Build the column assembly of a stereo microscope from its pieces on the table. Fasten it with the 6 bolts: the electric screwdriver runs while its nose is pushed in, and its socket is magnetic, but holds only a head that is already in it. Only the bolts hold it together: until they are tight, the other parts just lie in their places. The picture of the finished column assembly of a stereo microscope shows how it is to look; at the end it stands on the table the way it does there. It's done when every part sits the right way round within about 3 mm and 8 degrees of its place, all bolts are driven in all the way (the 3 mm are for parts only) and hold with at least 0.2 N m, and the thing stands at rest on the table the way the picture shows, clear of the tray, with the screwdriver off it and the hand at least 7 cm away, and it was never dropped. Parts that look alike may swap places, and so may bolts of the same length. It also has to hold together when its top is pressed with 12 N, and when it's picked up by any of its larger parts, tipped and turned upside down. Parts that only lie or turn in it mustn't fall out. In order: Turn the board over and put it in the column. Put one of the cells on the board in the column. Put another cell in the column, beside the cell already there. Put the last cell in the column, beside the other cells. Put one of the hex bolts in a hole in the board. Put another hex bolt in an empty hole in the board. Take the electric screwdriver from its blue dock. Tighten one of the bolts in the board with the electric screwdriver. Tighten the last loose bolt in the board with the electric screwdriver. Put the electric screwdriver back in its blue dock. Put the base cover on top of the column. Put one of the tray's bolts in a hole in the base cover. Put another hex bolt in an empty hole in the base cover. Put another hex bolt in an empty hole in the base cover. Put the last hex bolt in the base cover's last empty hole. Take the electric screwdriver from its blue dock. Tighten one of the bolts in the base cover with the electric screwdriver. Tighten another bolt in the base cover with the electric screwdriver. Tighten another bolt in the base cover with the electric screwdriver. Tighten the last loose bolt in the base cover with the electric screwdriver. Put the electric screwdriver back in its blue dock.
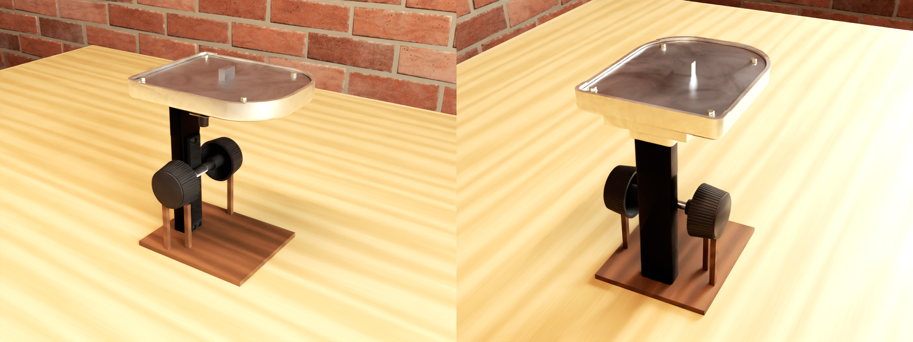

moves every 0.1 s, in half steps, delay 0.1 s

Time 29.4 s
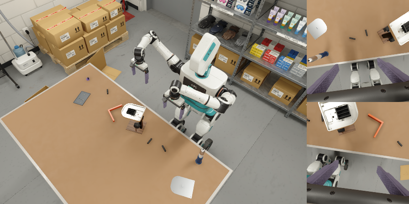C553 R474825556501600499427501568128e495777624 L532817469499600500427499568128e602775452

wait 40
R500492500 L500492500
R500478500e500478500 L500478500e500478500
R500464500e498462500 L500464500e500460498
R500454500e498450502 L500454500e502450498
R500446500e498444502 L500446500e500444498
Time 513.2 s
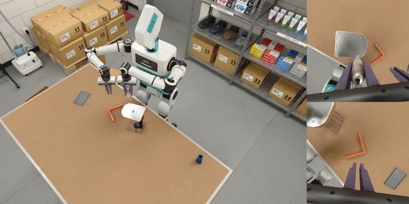C553 R411853541501600500400501494012e374800604 L455821512499600499400499507033e524772489

L565484476
L579494473
L579500473
L570504479
L554506483
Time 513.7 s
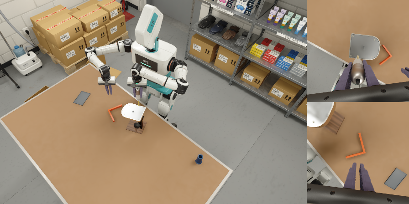C553 R411853541501600500400501494012e374800604 L474819505498600499400498507033e543769485

L540508486
L523508492e524502500
L510506496
L502502500
hold
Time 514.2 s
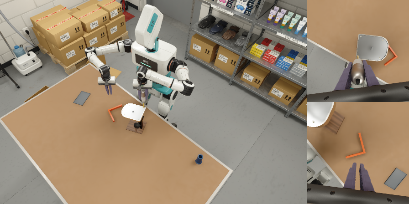C553 R411853541501600500400501494012e374800604 L481821503499600499400499507033e552772484

hold
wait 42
L501500504
L501504506
L501510508
L502514510
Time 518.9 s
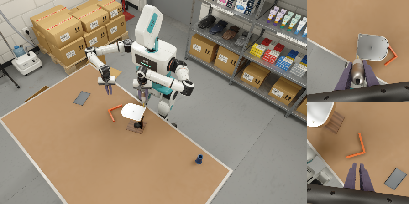C553 R411853541501600500400501494012e374800604 L482822504499600499400499507033e552772484

L502512510
L501510506
L500506502
L500502500
L498500500
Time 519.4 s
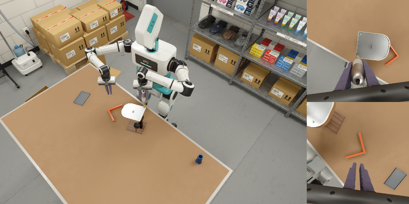C553 R411853541501600500400501494012e374800604 L482825505499600499400499507033e552773484

hold
hold
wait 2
L500500500
L502504498
L502506498
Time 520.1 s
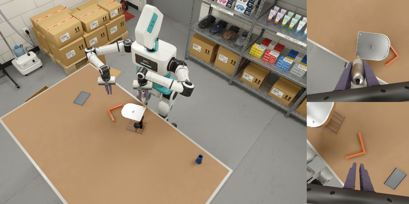C553 R411853541501600500400501494012e374800604 L482826505499600499400499507033e552773484

L500508500
L500508502
L502508500
hold
L500506500
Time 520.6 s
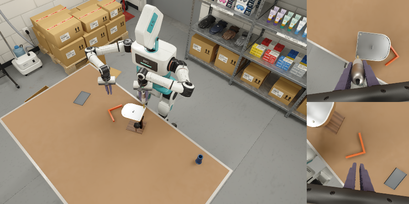C553 R411853541501600500400501494012e374800604 L482827505498600499400498507033e553774484

L500506500
L500508500
hold
hold
hold
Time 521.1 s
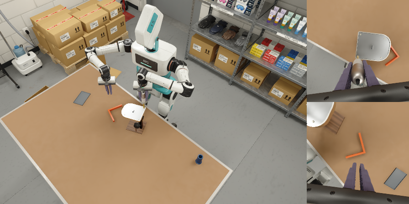C553 R411853541501600500400501494012e374800604 L481827505499600499400499507033e552774484

hold
hold
L500508500
hold
hold
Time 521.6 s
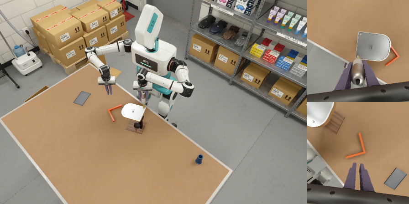C553 R411853541501600500400501494012e374800604 L481828505499600499400499507033e552774484

hold
hold
L500508500
hold
hold
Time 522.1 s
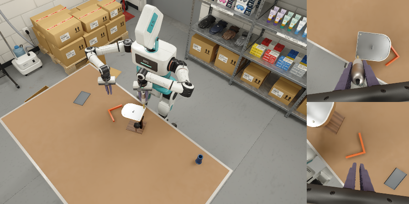C553 R411853541501600500400501494012e374800604 L481828505499600499400499507033e552774483

hold
hold
hold
hold
hold
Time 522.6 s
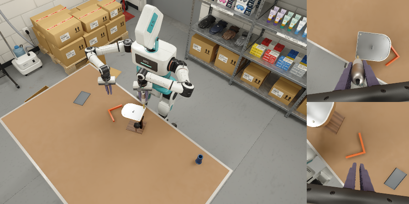C553 R411853541501600500400501494012e374800604 L481828505499600499400499507033e552774483

L502508500
hold
hold
L500506500
hold
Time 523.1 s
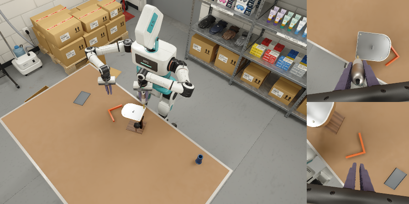C553 R411853541501600500400501494012e374800604 L482828505499600499400499507033e553775483

L500508500
hold
hold
hold
hold
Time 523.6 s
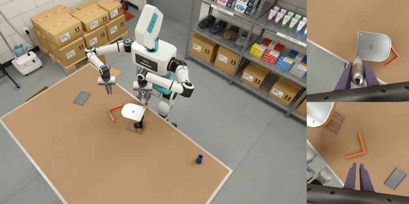C553 R411853541501600500400501494012e374800604 L481828505499600499400499507033e552775483

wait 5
L500502500
L500494500
L500482498
L499468494
L496458485
L491462469
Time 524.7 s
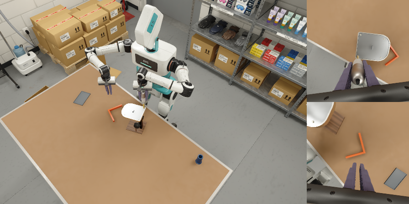C553 R411853541501600500400501494012e374800604 L481825504499600500400499507033e552773484

L483472446e493486505
L479482428e491480507
L475492417
L472498415
L477506431e480502499
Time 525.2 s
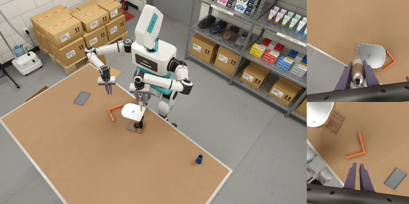C553 R411853541501600500400501494012e374800604 L477818489499600500400499507033e549770485

L484510450
L491508471
L496508488
L497506496
hold
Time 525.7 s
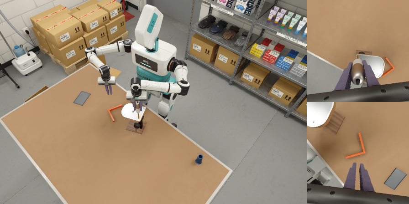C553 R411853541501600500400501494012e374800604 L473820477499600499400499507033e545771485

hold
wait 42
L501502504
L501506506
L501510508
L500512510
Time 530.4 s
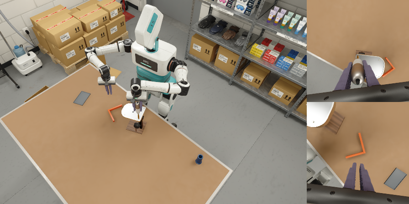C553 R411853541501600500400501494012e374800604 L473822478499600499400499507033e546772484

L499510508
L499508506
L500506502
L500504500
hold
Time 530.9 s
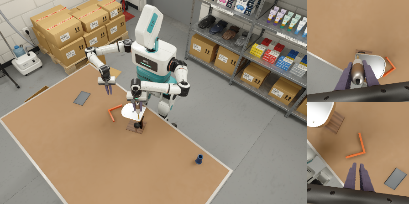C553 R411853541501600500400501494012e374800604 L473825479499600499400499507033e546773484

hold
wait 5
L500500500
L502506502
L502510502
L500510500
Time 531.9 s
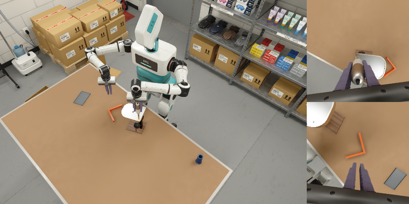C553 R411853541501600500400501494012e374800604 L473826479499600499400499507033e547774484

L500512500
hold
hold
hold
L500506500
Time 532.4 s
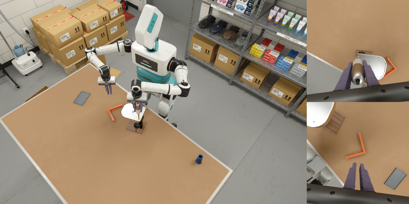C553 R411853541501600500400501494012e374800604 L473827479499600499400499507033e547774484

L500508500
hold
L500508498
L500510498
hold
hold
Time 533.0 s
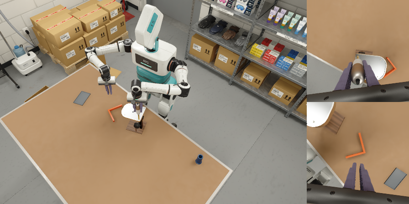C553 R411853541501600500400501494012e374800604 L473827479499600499400499507033e547775483

hold
L500508500
hold
hold
L500510500
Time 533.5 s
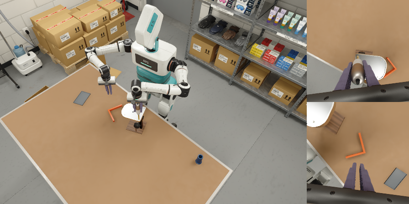C553 R411853541501600500400501494012e374800604 L473828479499600499400499507033e547775483

hold
hold
hold
hold
hold
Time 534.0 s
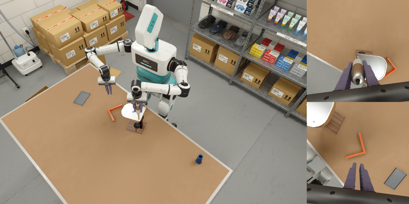C553 R411853541501600500400501494012e374800604 L473828479499600499400499507033e547775483

hold
hold
hold
L500510498
hold
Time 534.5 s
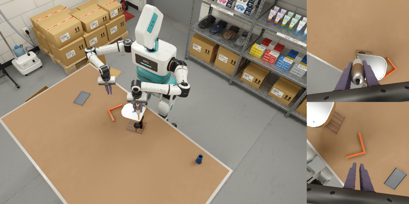C553 R411853541501600500400501494012e374800604 L473828479499600499400499507033e547775483

hold
hold
L500510500
hold
hold
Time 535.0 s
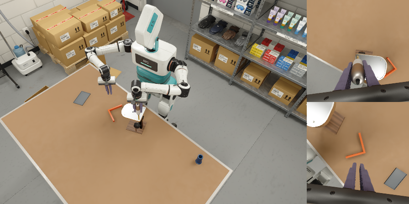C553 R411853541501600500400501494012e374800604 L473828479499600499400499507033e547775483

hold
hold
hold
hold
hold
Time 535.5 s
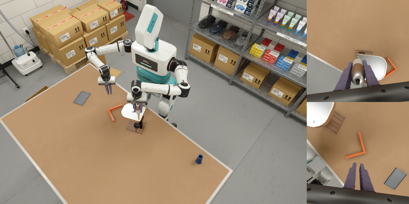C553 R411853541501600500400501494012e374800604 L473828479499600499400499507033e547775483

Le494540491
hold
hold
hold
hold
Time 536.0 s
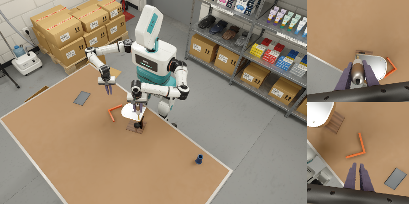C553 R411853541501600500400501494012e374800604 L473828479499600499400499507033e546779482

L500506500
L502500500
L502488500
L502476500e499480504
L510462496500496500500e507464509
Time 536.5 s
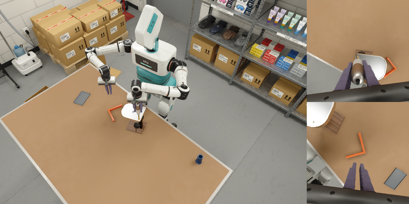C553 R411853541501600500400501494012e374800604 L473827479499600499400499507033e546778483

L521460491500492500500
L537470478500488500500e533474507
L554480469500482500500e550474508
L569488465500476500500
L579496461500472500500
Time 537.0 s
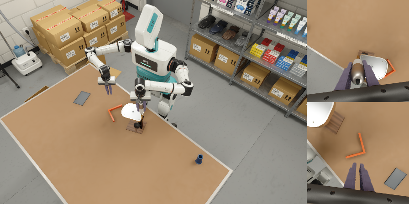C553 R411853541501600500400501494012e374799604 L483819474499600499400499495033e557772485

L584504456500470498500
L588510456500470498500
L588514454500470500500e567516514
L586518454500470500500
L584516454500470500500
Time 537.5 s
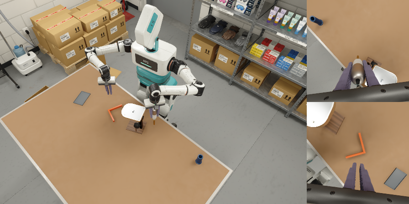C553 R411853541501600500400501494012e374800604 L506822462499600499406499467033e576777487

L584516454500470498500
L586518454500470498500
L588522456500470498500
L588526456500470500500
L586526454500470500500
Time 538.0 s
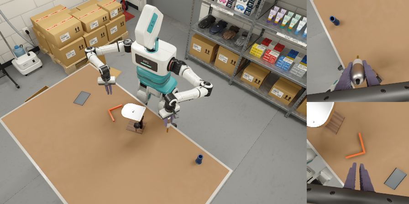C553 R411853541501600500400501494012e374800604 L530828449499600499419499442033e589783492

L584524452500470498500e529510518
L584522454500470498500
L584518454498470500500
L586518454498470500500
L586520454500470498500
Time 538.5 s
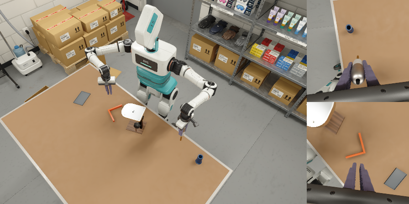C553 R411853541501600500400501494012e374800604 L551834437500600499437499423033e594786495

L586522454500472498500
L584522456498472498500
L584522456498470498500
L581522459498472498500
L571526462500476500500
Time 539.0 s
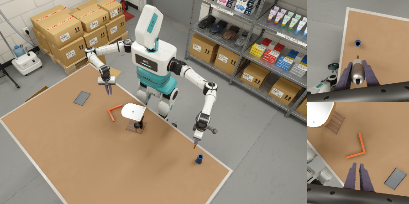C553 R411853541501600500400501494012e374800604 L575840425500600499461499408033e595788495

L554526469500480500500
L537526476498486498500
L518520487498492498500
L505514495
L498508498
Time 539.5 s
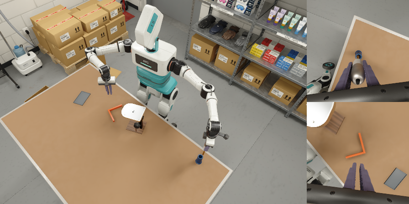C553 R411853541501600500400501494012e374800604 L588848418500600499477499403033e590790492

hold
hold
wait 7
L500498500
L498502500
L496510501
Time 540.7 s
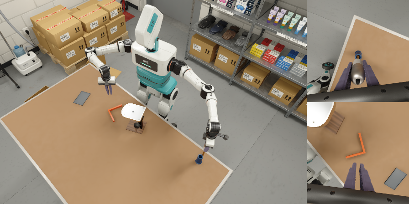C553 R411853541501600500400501494012e374800604 L588849417500600499477499403033e590790492

L492520501
L490528502
L490540502e504506501
L492550501
L496556501
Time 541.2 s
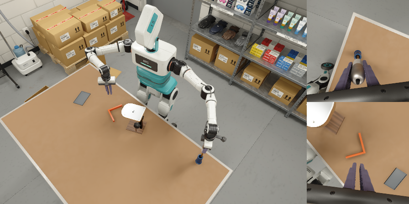C553 R411853541501600500400501494012e374799604 L585858417500600499477499403033e591792492

L500558500
L500554500
L500546500
L500536500
L500526500
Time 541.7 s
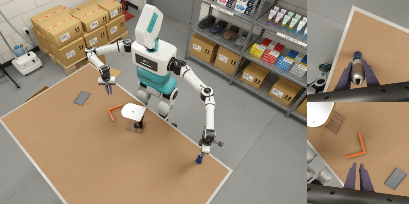C553 R411853541501600500400501494012e374799604 L585872418500600499477499403033e591797492

L500514500
L498506500
L500504500
L502504498
L502504498
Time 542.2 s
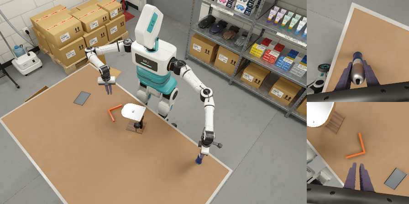C553 R411853541501600500400501494012e374799604 L585876418500600499477499403033e590798492

hold
hold
hold
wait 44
L504502497498500498525
hold
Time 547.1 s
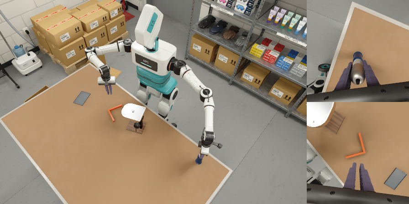C553 R411853541501600500400501494012e374799604 L585877418500600500477499403033e590798492

hold
hold
hold
hold
L500494500
